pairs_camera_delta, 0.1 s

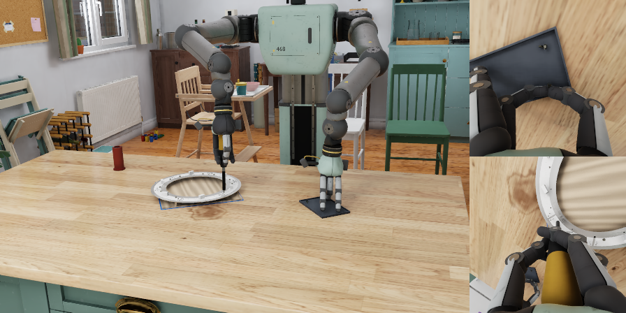R -31 13 1697, 4 100 -1, -22 2 97, 21, tips 0 -3 143, 23 -7 141, 0 36 147, -23 -10 140. L 291 134 1661, -6 96 28, 5 -28 96, 0, tips 0 9 129, 23 -95 136, 0 -5 131, -23 -96 134. Base. Camera 622, -4 -96 -28

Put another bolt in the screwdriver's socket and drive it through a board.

R: position x=+0 y=+1 z=+0 grip=-15 thumb thumb_x=+0 thumb_y=+18 thumb_z=-11 index index_x=+0 index_y=-1 index_z=-1 middle middle_x=+0 middle_y=-27 middle_z=-8 ring ring_x=+0 ring_y=+0 ring_z=+0 | L: position x=-1 y=-12 z=-3 rotation rx=+0.2 ry=+0.0 rz=+0.0 thumb thumb_x=+0 thumb_y=-5 thumb_z=-3 index index_x=+0 index_y=+6 index_z=+4 middle middle_x=+0 middle_y=+6 middle_z=-4 ring ring_x=+0 ring_y=+6 ring_z=+4 | base forward=+0 left=+0 turn_left=+0.0
